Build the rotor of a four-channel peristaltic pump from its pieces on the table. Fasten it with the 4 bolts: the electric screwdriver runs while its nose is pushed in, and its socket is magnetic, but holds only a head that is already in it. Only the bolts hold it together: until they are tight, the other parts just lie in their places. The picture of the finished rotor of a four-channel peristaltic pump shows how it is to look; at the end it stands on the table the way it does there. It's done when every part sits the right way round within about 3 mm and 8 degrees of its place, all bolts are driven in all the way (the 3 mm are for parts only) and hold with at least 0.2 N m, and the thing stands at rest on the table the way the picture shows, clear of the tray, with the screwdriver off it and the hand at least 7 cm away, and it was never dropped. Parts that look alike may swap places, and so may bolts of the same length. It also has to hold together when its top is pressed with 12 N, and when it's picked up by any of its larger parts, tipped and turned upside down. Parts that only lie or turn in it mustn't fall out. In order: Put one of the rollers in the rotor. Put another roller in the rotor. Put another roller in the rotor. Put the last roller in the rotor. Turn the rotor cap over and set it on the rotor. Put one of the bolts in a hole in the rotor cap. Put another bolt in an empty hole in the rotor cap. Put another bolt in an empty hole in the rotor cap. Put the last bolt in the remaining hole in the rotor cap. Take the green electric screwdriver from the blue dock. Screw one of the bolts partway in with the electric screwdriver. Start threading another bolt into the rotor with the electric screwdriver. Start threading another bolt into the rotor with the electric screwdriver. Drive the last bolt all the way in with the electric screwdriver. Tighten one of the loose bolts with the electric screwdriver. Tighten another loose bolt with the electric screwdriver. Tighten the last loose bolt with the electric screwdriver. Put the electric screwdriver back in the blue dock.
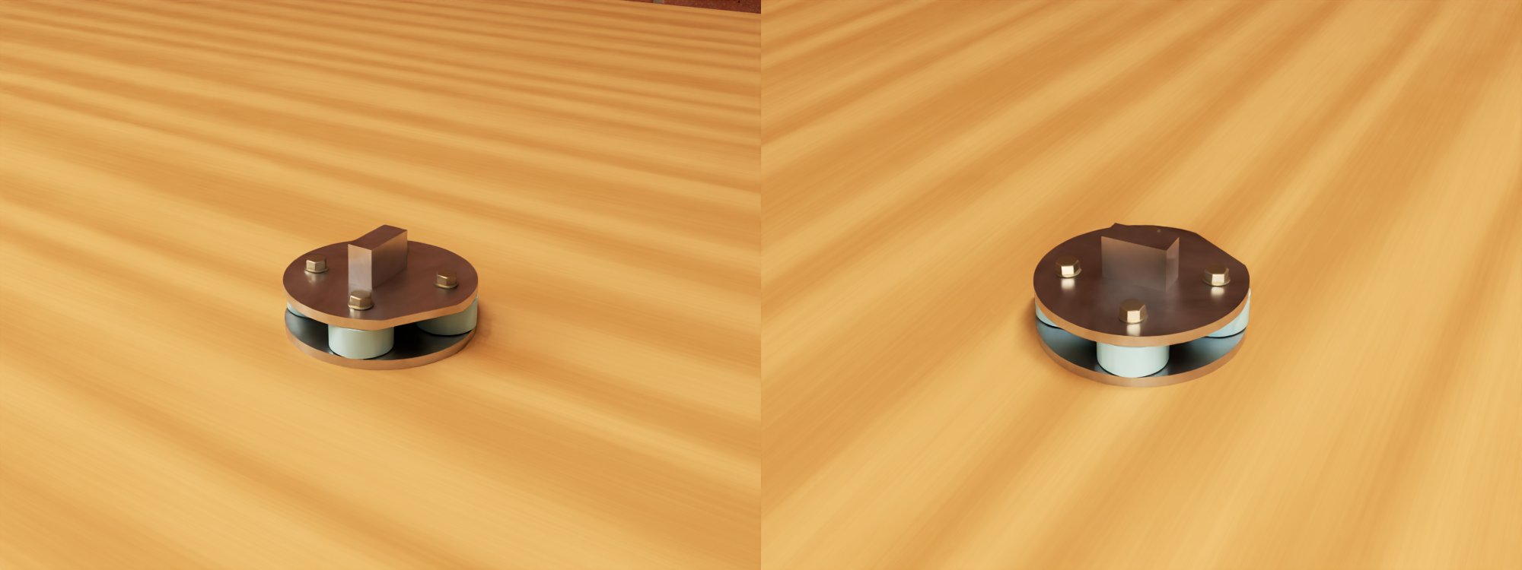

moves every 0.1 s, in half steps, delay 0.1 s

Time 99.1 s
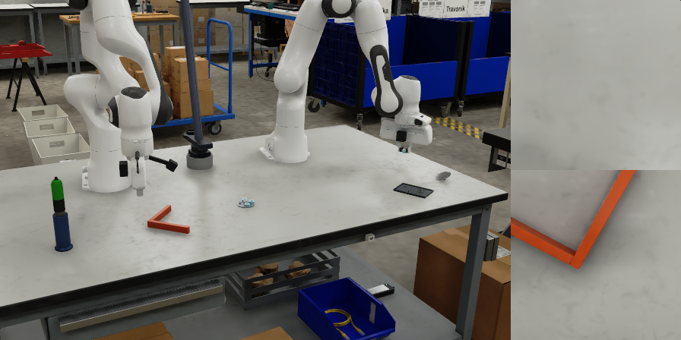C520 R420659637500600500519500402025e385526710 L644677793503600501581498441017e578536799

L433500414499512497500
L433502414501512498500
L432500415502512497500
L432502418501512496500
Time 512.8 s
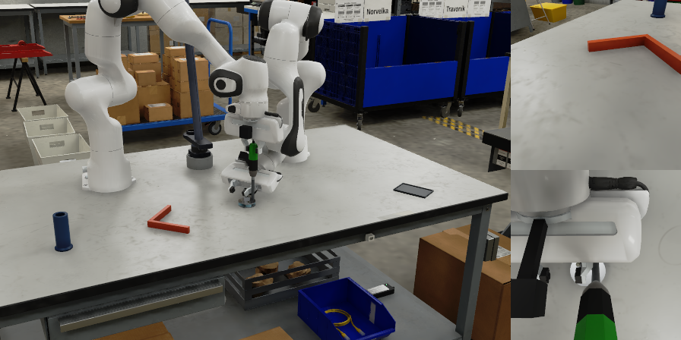C520 R500644688500600500583500445027e403530713 L487680690449533421416502555040e529547750

hold
hold
hold
hold
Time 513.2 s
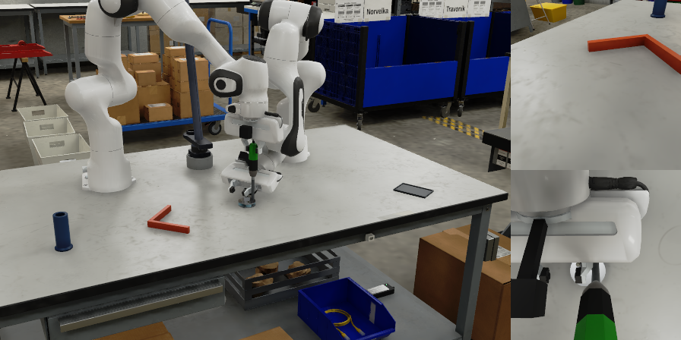C520 R500644688500600500583500445027e403530713 L487680690449533421416502555040e529547750

hold
hold
hold
hold
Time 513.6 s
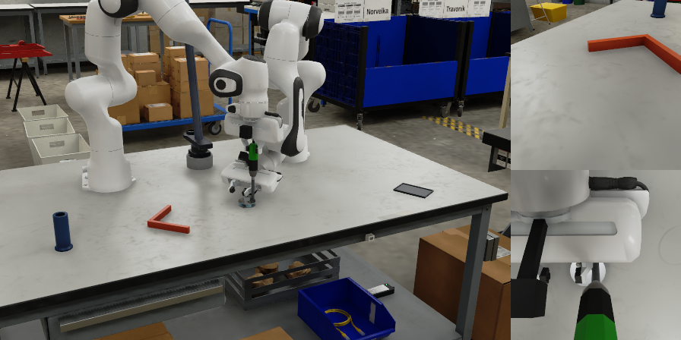C520 R500644688500600500583500445027e403530713 L487680690449533421416502555040e529547750

hold
hold
hold
hold
